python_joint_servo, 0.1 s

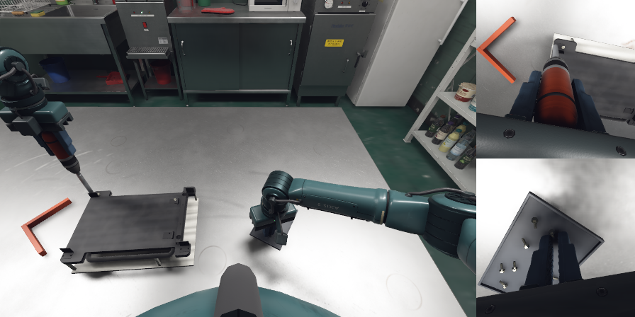R joints 57 25 -89 85 -121 74 -133, 442 -88 775, 4 1 -100, -30 95 0, 8. L joints 83 57 -80 70 -95 93 14, 530 435 1012, 0 0 -100, 3 -100 0, 34. Torso joints 454. Base. Head 0 44. Camera 111 0 1386, 72 0 -69, 0 -100 0
right.servo_j([0.990, 0.430, -1.553, 1.477, -2.111, 1.284, -2.322])
right.gripper.move(0.008)
left.servo_j([1.447, 0.997, -1.399, 1.215, -1.658, 1.615, 0.240])
left.gripper.move(0.034)
torso.move(0.454)
base.move(0.000, 0.000, 0.000)
head.move(0.001, 0.767)

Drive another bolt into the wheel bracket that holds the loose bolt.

right.servo_j([0.988, 0.429, -1.555, 1.474, -2.113, 1.280, -2.322])
right.gripper.move(0.009)
left.servo_j([1.445, 1.000, -1.399, 1.225, -1.660, 1.609, 0.247])
left.gripper.move(0.024)
